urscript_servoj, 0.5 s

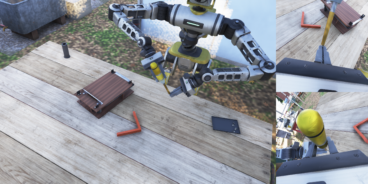R joints 96 47 -103 114 69 -24 61, 499 -30 256, 48 71 -52, 50 -71 -50, 33. L joints 70 48 -91 114 -118 34 14, 455 39 134, 37 -64 -67, -87 -50 0, 2. Torso joints 401. Base. Camera 1273 182 921, -66 -28 -70, -44 90 6
servoj([1.6723, 0.8283, -1.7953, 1.9877, 1.1970, -0.4166, 1.0614]) # right
rq_move(178) # right
servoj([1.2276, 0.8298, -1.5838, 1.9881, -2.0669, 0.6010, 0.2357]) # left
rq_move(251) # left
set_torso([0.401])
set_base([0.000, 0.000, 0.0000])

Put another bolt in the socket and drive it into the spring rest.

servoj([1.6786, 0.8314, -1.8024, 1.9863, 1.2220, -0.4068, 1.0346]) # right
rq_move(200) # right
servoj([1.2388, 0.8254, -1.5771, 1.9889, -2.0535, 0.6122, 0.2350]) # left
rq_move(255) # left
set_base([0.000, 0.000, 0.0001])
